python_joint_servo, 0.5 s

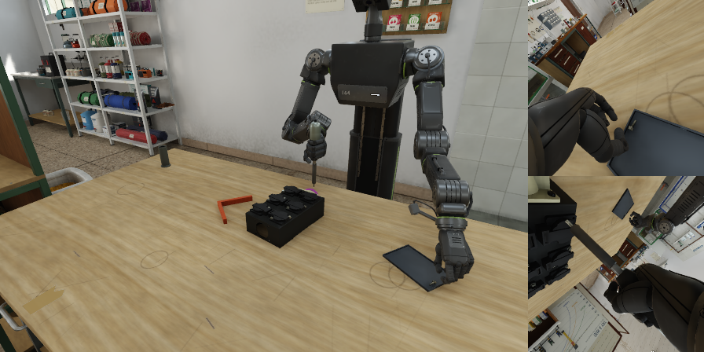R joints 17 15 -43 117 -14 -50 -59, 546 -19 220, 96 -26 -13, 23 95 -21, 0, tips 29 54 86, 17 30 58, 5 26 62, -7 23 59, -18 23 58. L joints 36 13 14 54 -1 -55 13, 641 410 27, 3 -7 -100, -87 -49 1, 6, tips 14 -26 90, 15 -53 91, 6 -36 62, -9 -34 55, -18 -33 50. Torso joints 749. Base. Camera 1338 426 577, -72 -55 -42, -59 81 -5
right.servo_j([0.301, 0.264, -0.748, 2.039, -0.244, -0.871, -1.037])
right.gripper.move(0.000)
right.move_thumb(0.029, 0.054, 0.086)
right.move_index(0.017, 0.030, 0.058)
right.move_middle(0.005, 0.026, 0.062)
right.move_ring(-0.007, 0.023, 0.059)
right.move_little(-0.018, 0.023, 0.058)
left.servo_j([0.627, 0.235, 0.242, 0.935, -0.023, -0.953, 0.228])
left.gripper.move(0.006)
left.move_thumb(0.014, -0.026, 0.090)
left.move_index(0.015, -0.053, 0.091)
left.move_middle(0.006, -0.036, 0.062)
left.move_ring(-0.009, -0.034, 0.055)
left.move_little(-0.018, -0.033, 0.050)
torso.move(0.749)
base.move(0.000, 0.000, 0.000)

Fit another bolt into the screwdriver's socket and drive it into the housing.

right.servo_j([0.341, 0.242, -0.763, 1.959, -0.308, -0.836, -1.060])
right.move_thumb(0.029, 0.055, 0.085)
right.move_index(0.017, 0.037, 0.046)
right.move_middle(0.004, 0.039, 0.050)
right.move_ring(-0.009, 0.037, 0.045)
right.move_little(-0.019, 0.034, 0.036)
left.servo_j([0.628, 0.235, 0.242, 0.934, -0.023, -0.952, 0.227])
left.move_thumb(0.015, -0.026, 0.090)
left.move_little(-0.017, -0.033, 0.050)
